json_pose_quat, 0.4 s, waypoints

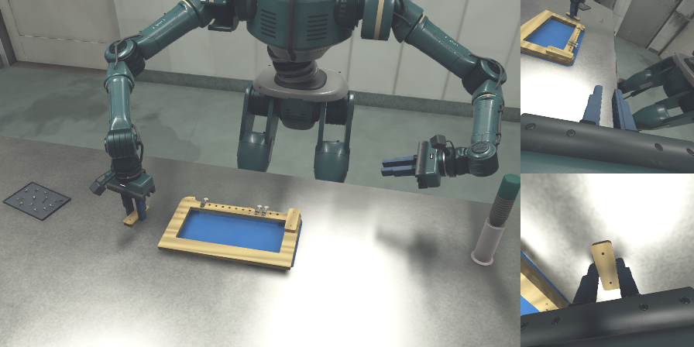R 544 -311 14, 0 0 -100, -24 -97 0, 27. L 379 284 134, -13 -92 -36, -98 7 17, 16. Base. Camera 1362 201 832, -77 -18 -61, -23 97 0
{"right": {"position": [0.544, -0.311, 0.014], "rotation": [0.000, -0.993, 0.119, 0.000], "gripper": 0.027}, "left": {"position": [0.379, 0.284, 0.134], "rotation": [0.460, 0.597, -0.569, 0.329], "gripper": 0.016}, "base": [0.000, 0.000, 0.000]}

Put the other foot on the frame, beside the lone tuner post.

{"right": {"position": [0.542, -0.304, 0.045], "rotation": [0.000, -0.993, 0.114, 0.000], "gripper": 0.021}, "left": {"rotation": [0.460, 0.597, -0.569, 0.328]}}
